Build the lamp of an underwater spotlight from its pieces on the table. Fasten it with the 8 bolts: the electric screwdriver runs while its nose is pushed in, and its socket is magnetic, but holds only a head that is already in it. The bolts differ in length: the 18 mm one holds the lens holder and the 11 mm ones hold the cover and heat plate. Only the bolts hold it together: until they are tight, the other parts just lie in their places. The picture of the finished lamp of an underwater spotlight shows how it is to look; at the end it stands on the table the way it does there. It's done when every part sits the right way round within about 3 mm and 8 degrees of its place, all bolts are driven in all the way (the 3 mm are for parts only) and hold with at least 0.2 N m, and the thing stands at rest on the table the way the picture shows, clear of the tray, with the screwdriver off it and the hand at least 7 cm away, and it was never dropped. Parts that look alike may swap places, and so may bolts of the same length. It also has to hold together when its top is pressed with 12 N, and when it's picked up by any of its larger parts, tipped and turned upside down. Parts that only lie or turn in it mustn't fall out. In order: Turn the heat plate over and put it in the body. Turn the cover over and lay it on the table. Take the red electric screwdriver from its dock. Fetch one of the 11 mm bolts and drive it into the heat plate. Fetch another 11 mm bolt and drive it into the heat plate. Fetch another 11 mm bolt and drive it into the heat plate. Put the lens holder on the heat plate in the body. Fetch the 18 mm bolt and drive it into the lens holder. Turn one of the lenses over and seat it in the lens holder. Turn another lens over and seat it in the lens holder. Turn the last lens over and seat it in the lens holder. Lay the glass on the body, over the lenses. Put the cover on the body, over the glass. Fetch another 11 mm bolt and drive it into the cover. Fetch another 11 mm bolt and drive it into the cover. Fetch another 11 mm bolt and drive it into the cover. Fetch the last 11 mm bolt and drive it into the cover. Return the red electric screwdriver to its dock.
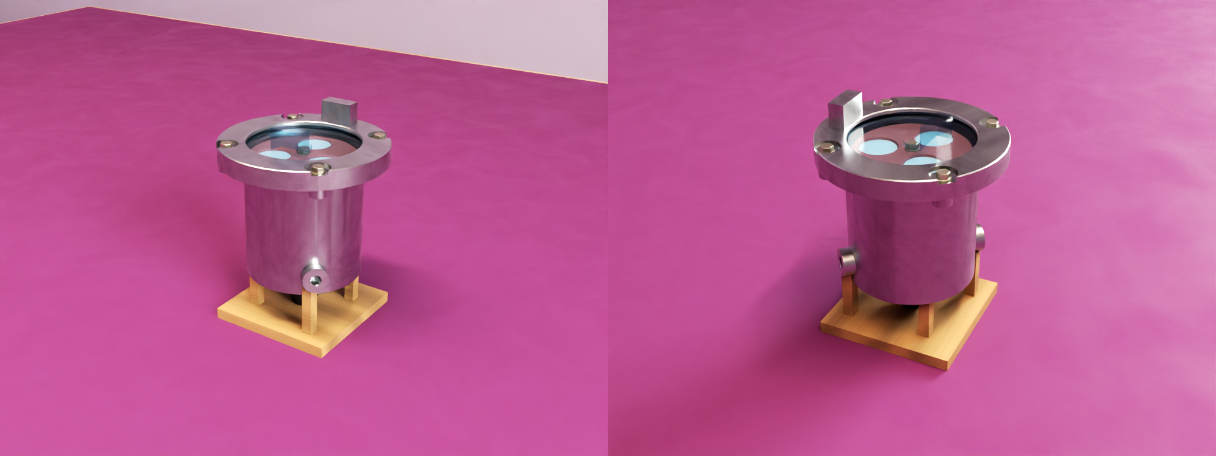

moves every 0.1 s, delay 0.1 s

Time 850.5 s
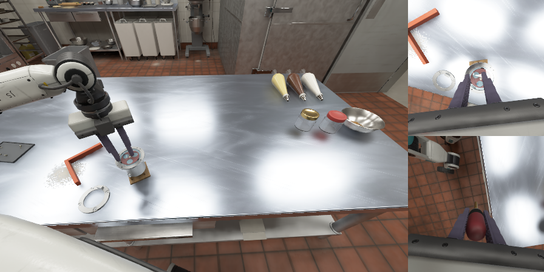C544 R610560278499600502530498595036e629521212 L434599331502600502587497549041e373538289 E518545

L500496500500500500531
hold
hold
hold
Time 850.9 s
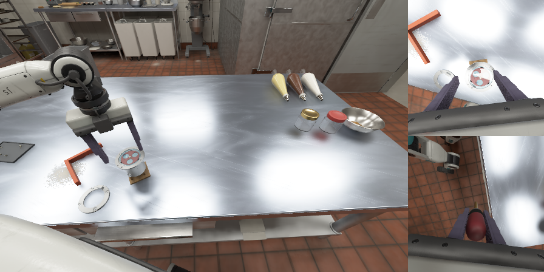C544 R610560278499600502530498595036e629521212 L434597331502600502587497549090e373538290 E518545

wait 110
L500496499
L500491499
L499483500
L499476500
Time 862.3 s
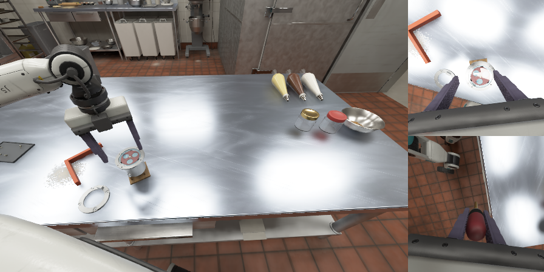C544 R610560278499600502530498595036e629521212 L434595331502600502587497549090e373537290 E518545

L500477500
L501483500
L501490500
L500496500
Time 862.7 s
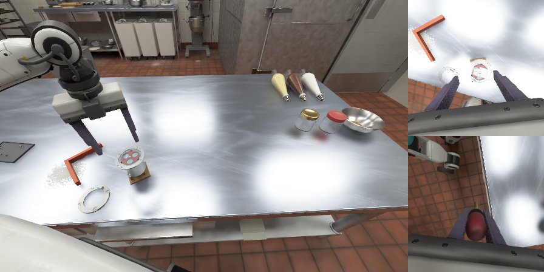C544 R610560278499600502530498595036e629521212 L434586331502600502587497549090e374536291 E518545

hold
hold
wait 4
B500500499
R501499498 L502500501500501500500 B500500494
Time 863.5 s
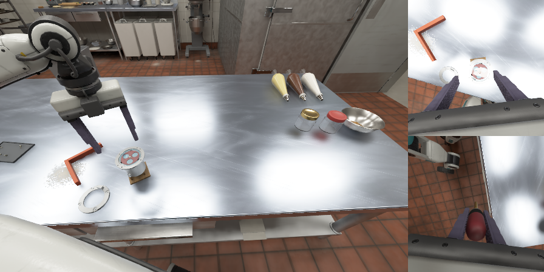C544 R610560278499600502530498595036e629521212 L434585331502600502587497549090e374536291 E518545

R503499494500501500500 L506500503500502500500 B500500486
R506499489500503500500 L510500505500502500500 B500500477
R507499486500504500500 L513500506500503500500 B500500469
R507499485500504500500 L514500506500504500500 B500500461
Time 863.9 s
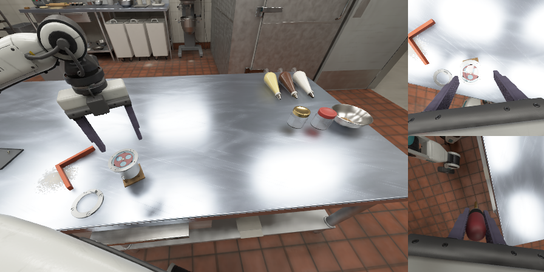C544 R611560275499600502533498594036e629522211 L437585333502600502588497547090e375536292 E518545

R507499486500503500500 L514500506500504500500 B500500454
R506499486500503500500 L513500506500503500500 B500500448
R506499487500503500500 L512500505501503500500 B500500442
R505499488500503500500 L512500504501503500500 B500500436
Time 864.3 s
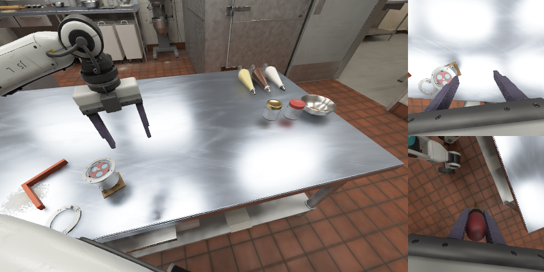C544 R614560268499600502538498592036e630525206 L443585335502600501591498542090e378537297 E518545

R505499489499503500500 L511499504500502500500e508497508 B500500431
R504499490499502500500 L510499504500502500500 B500500428
R503499491500502500500 L508501503501502500500 B500500424
R502499492 L507501502500502500500 B500500422
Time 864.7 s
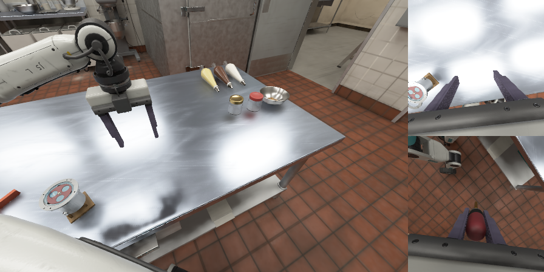C544 R616562264499600502542499591036e630527203 L448587337502600501592498538090e381538300 E518545

R502498494500501500500 L506499502 B500500420
R501499496 L504500502501501500500 B500500420
R501499497 L502500501 B500500420
B500500421
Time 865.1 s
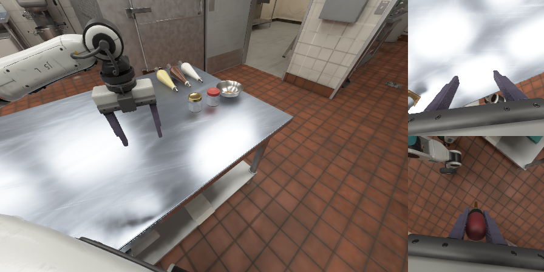C544 R617562261499600502543498590036e629529201 L450587338502600502593498536090e383538302 E518545

R499499501 L499500499 B500500423
R498499503 L497500499 B500500426
R498499504 L495500498500499499500 B500500429
R498499506500499500500 L494500498500498499500 B500500434
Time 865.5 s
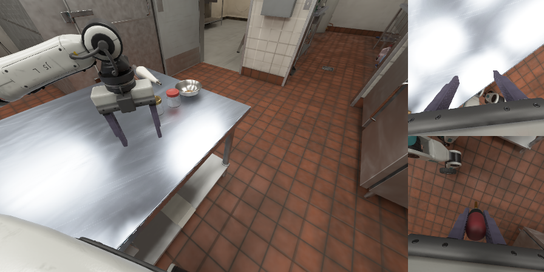C544 R617562262499600502543498590036e629529200 L450587338502600502593497537090e383538302 E518545

R497499507500498500500 L493500497500498500500 B500500439
R496499509500498500500 L491500497500498500500 B500500445
R495499510500497500500 L489500496500498500500 B500500451
R495499511500497500500 L488500496500497500500 B500500459
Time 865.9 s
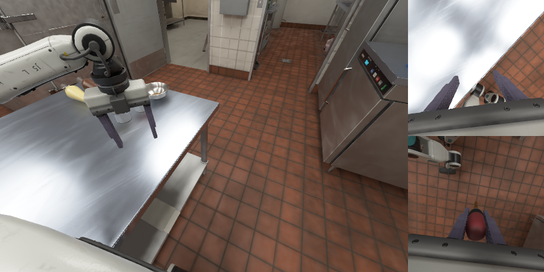C544 R615562265499600502540498591036e629527202 L446587336503600502592497540090e381538300 E518545

R494499513500497499500 L488500496500497500500 B500500466
R494499514500497499500 L487500495500497500500 B500500474
R493498514500497500500 L486500494500497500500 B500500482
R493498515500497500500 L486500493500497500500 B500500490
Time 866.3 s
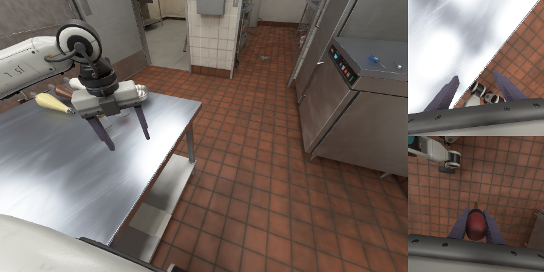C544 R613562271499600502536498593036e629525205 L440587334502600502590497544090e378537297 E518545

R493499515500496500500 L486500493500496500500
R493499513500497500500 L487500494
R495499509501498500500 L491500496500498500500
R497499505 L495500498
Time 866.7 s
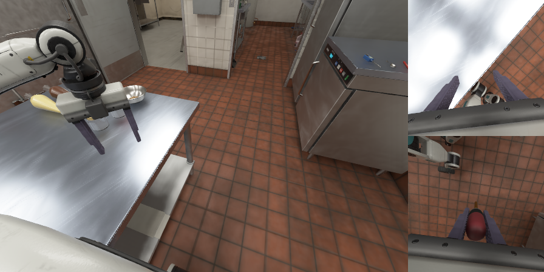C544 R610562277499600502531499595036e629522211 L435587331502600502588497548090e375537292 E518545

L498500499
hold
hold
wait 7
B495500500
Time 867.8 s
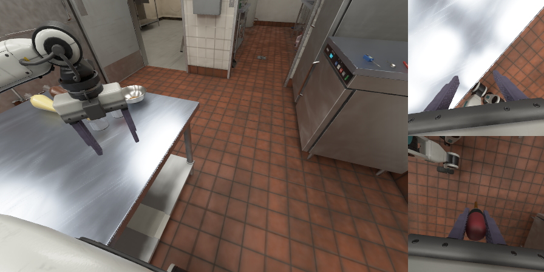C544 R610562278499600502531498595036e629522211 L434587331502600502587497549090e374537291 E518545

B486500499
B475500499
L500499499 B466500499
R500498498 B458500498
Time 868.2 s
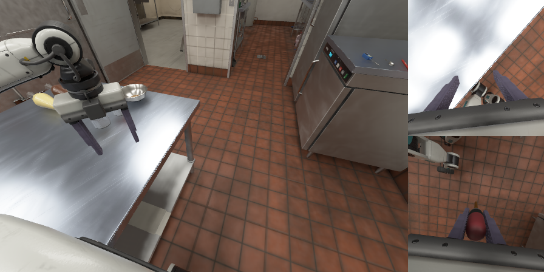C544 R610562278499600502531498595036e629522211 L434587331502600502587497549090e374537291 E518545

B450500498
R500499498 L501499499 B444500498
B439500498
R500499499 L500500500 B436500497
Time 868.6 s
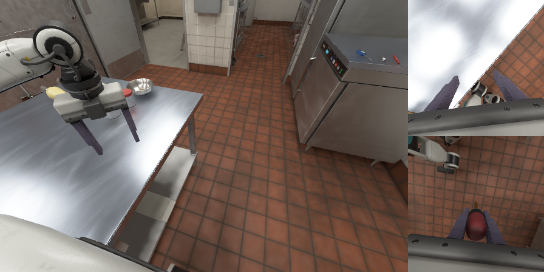C544 R610562278499600502531498595036e629522211 L434587331502600502587497549090e374537291 E518545

B434500497
L500500500 B434501497
B435501497
B438500497
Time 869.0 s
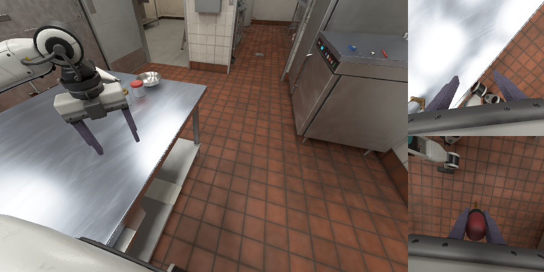C544 R610562277499600503531498595036e629522211 L434587331502600502587497549090e374537292 E518545

B442500498
B447500498
R500499501 B454500498
R500499501 B462500498
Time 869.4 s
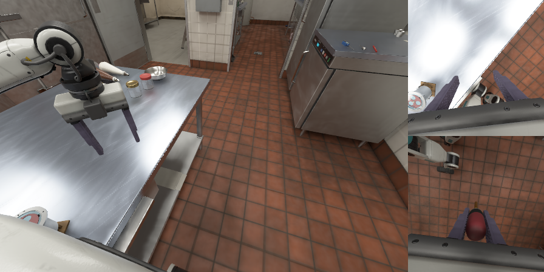C544 R610562277499600503531498595036e629522211 L434587331502600502587497549090e374537292 E518545

L500501500 B471500499
R499499502 L499501500 B481500500
R499499503 L498500500 B491500500
B498500502
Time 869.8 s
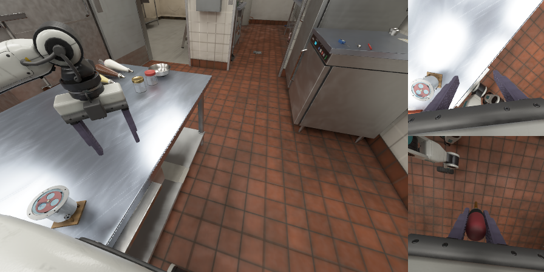C544 R610562278499600503531498595036e629522211 L434587331502600502587497549090e374537292 E518545

R499500503 L498501500 B500500507
R496500506500498500500 L494500497500498500500 B500500515
R494499510500497500500 L489500494500497500500 B500500522
R493498512500497500500 L487500494500497500500 B500500530
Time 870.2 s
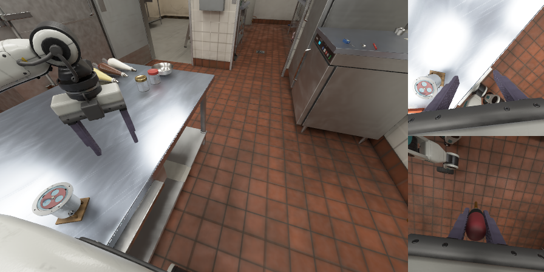C544 R609562279499600503530498595036e629522213 L433587330502600502587497550090e373537290 E518545

R492499513500497500500 L488500494500497500500 B499500537
R492499513500497500500 L488500493500497500500 B499500543
R492498512501497499500 L488500492500497500500 B500500549
R493499511501497499500 L489500493500497500500 B500500555
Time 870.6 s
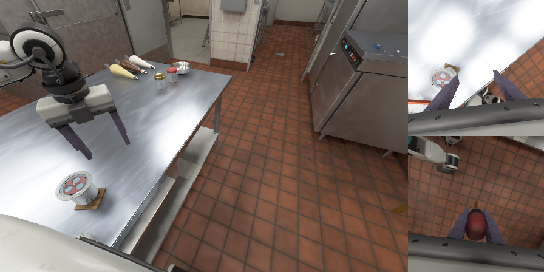C544 R606562285499600502525499597036e628520219 L427587328502600503584497554090e369536284 E518545

R493499510500497500500 L490500494500497500500 B500500560
R493499509 L491500494 B500500565
R494499509501498500500 L491500494499498500500 B500500569
R494499508501498500500 L492500495499498500500 B500500573
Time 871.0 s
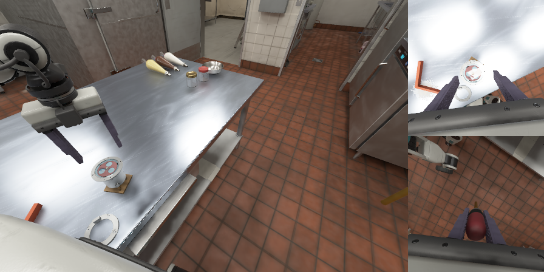C544 R603562290499600502521498598036e627518223 L423587325502600503582497557090e367535278 E518545

R495498507500498500500 L493500496500498500500 B500500576
R496499506500498500500 L494500496500498500500 B500500578
R496499504 L495500496 B500500580
R497499503 L496500497500499500500 B500500581
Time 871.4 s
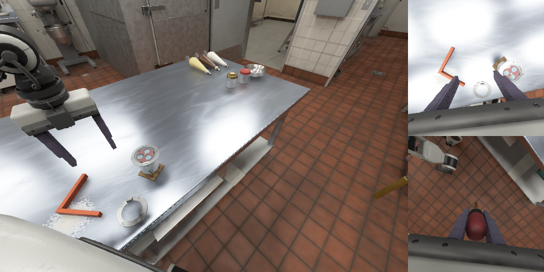C544 R601562293499600502518498598036e626518227 L420587323502600502580497560090e365534274 E518545

R498499503500499500500 L497500498 B500500582
L498500499 B500500582
B500500581
R500499498 L501500500 B500500578
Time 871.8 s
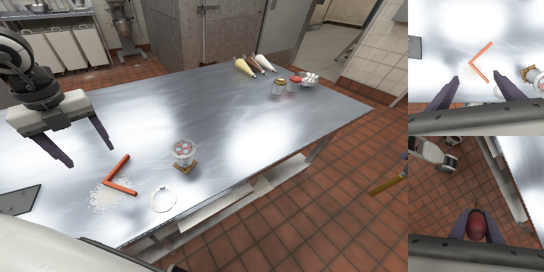C544 R600562294498600502517498599036e626517228 L418587322502600502580497560090e365534272 E518545

R501499497 L502500501 B500500576
R503499497501501500500 L503500502500501500500 B500500573
R503499496 L504500503 B500500570
R503498495500502500500 L505500503500501500500 B500500566
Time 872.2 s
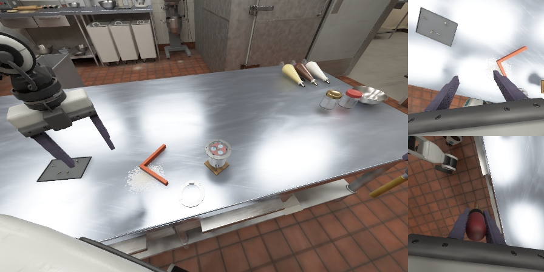C544 R601562293498600503518498598036e626518227 L419587322502600502580497560090e365534273 E518545

R504499493 L505500504500502501500 B500500561
R505499492500502500500 L507500505500502501500 B500500556
R506499492500502500500 L509500505500502500500 B500500550
R506499491500502500500 L509500505500503500500 B500500544
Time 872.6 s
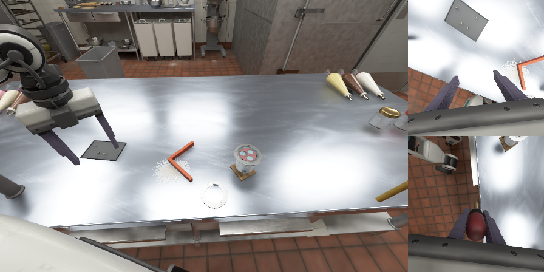C544 R602562290499600503520498598036e627518224 L422587324501600502581497558090e366535277 E518545

R507499490500503500500 L509500506500503500500 B500500537
R507499489500503500500 L511500507500503500500 B500500530
R507499488500503500500 L511500507500503500500 B500500523
R507499487500503500500 L511500506500503500500 B500500517
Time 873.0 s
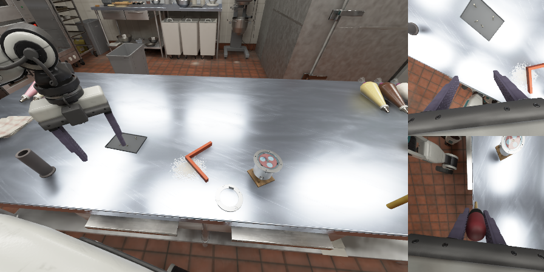C544 R605562286499600503524498597036e628520220 L426587327502600502584497554090e369536283 E518545

R507499487500503500500 L512500506500503500500 B500500509
R508499488500503500500 L512500507500503500500
R507499489500503500500 L512499506500503500500
R504499491 L508499504
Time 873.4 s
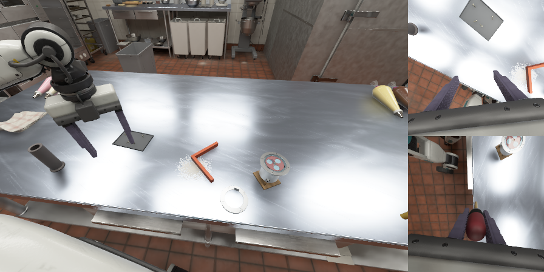C544 R608562281499600503529498596036e629522214 L431587330502600502586497550090e372537289 E518545

R502499495499501500500 L503500502
L501501501
hold
hold
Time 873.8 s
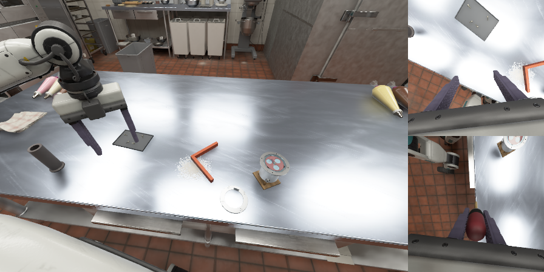C544 R610562278499600502531498595036e629523212 L434587331502600502587497549090e374537291 E518545

hold
hold
L500500500500501500500
L500500500500500500500
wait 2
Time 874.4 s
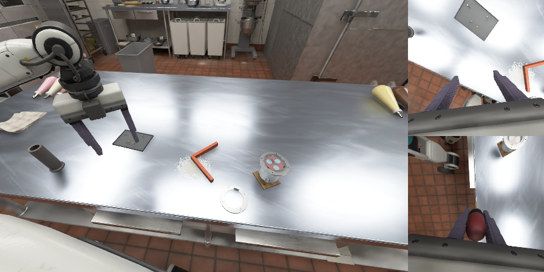C544 R610562278499600502531498595036e629523212 L434587331502600502587497549090e374537291 E518545

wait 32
L500500500500500500509
L506502498500501500500
L514505496500502500500
L525508493500503500500
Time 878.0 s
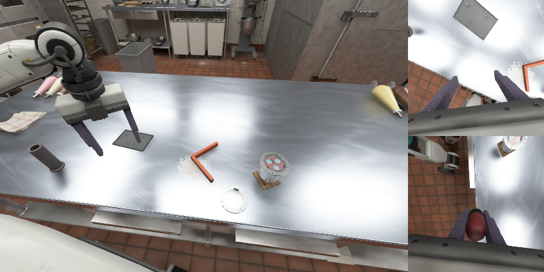C544 R610562278499600502531498595036e629523212 L436588330502600502588497548099e374537292 E518545

L536511490500505500500
L543514488500506500500
L546516487500506500500
L546515487500506499500
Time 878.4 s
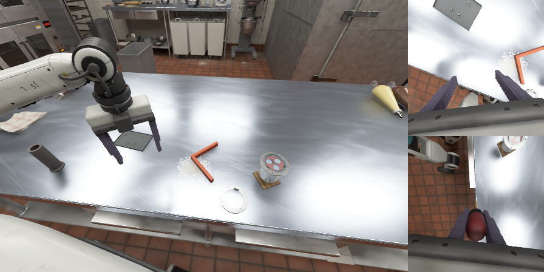C544 R610562278499600502531498595036e629523212 L452593326502600502591498541099e382540301 E518545

L546513488500506499500
L546512488500506499500e538507526
L547512488500506500500
L547512488501506499500
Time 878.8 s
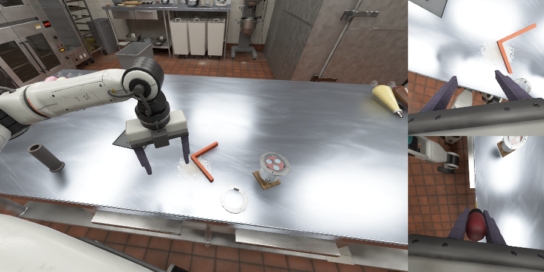C544 R610562278499600502531498595036e629523212 L473599320502600501594498533099e398545314 E518545

L546512487501506499500
L546514488500506499500
L546516487500506499500
L545517487500505499500
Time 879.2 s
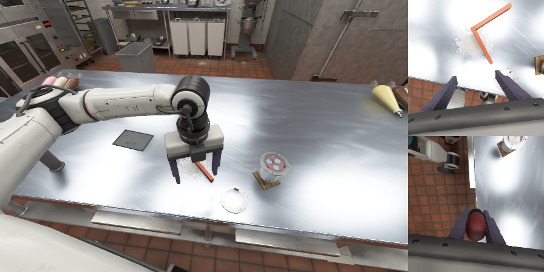C544 R610562278499600502531498595036e629523212 L494605315502600501597497524099e418549322 E518545

L544517488500505499500
L543518489501505499500
L540519489501504499500
L532520491500503499500
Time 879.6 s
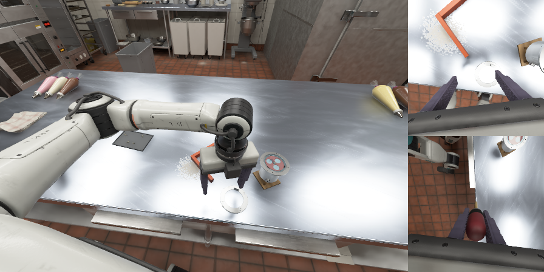C544 R610562278499600502531498595036e629523212 L513613309502600502599497516099e438553324 E518545

L521520494500502499500
L511517497
L503514499
L500508501
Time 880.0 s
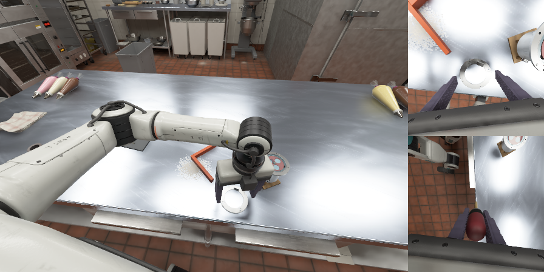C544 R610562278499600502531498595036e629523212 L522621307503600501599497514099e448557322 E518545

L499503501500500500500
hold
hold
hold
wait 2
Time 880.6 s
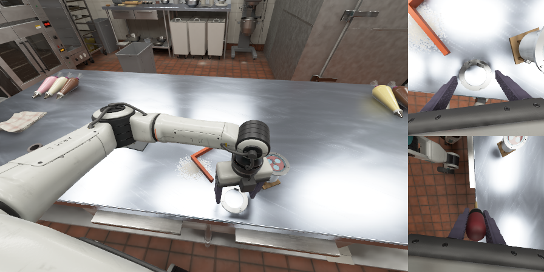C544 R610562278499600502531498595036e629523212 L521623307503600501599497514099e448559322 E518545

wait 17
L500501500
L500505499
L499508499
L499507500
L499505501
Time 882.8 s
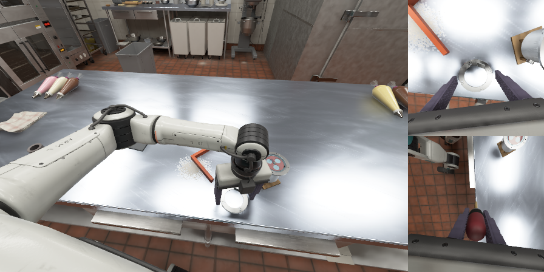C544 R610562278499600502531498595036e629523212 L521625307503600501599497514099e448559321 E518545

hold
L500501500500500500497
hold
hold
